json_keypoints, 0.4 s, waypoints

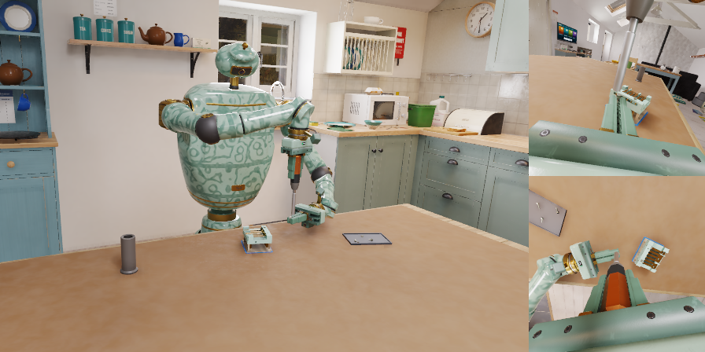R 493 38 238, -2 -2 -100, 33 -94 1, 29. L 490 40 77, 32 -95 0, -95 -32 0, 3. Base. Camera 1618 -724 549, -84 49 -23, 49 87 4
{"right": {"points": [496.0, 40.0, 358.0, 485.2, 61.4, 237.9, 501.4, 14.9, 238.3]}, "left": {"points": [451.3, 153.3, 77.1, 479.3, 36.1, 77.1, 501.1, 43.5, 77.2]}, "base": [0.0, 0.0, 0.000]}

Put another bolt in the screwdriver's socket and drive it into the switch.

{"right": {"points": [493.9, 38.0, 357.1, 484.9, 54.7, 237.0, 497.7, 17.8, 237.2]}, "left": {"points": [451.1, 153.3, 76.9, 478.5, 35.9, 76.7, 501.4, 43.7, 76.8]}}
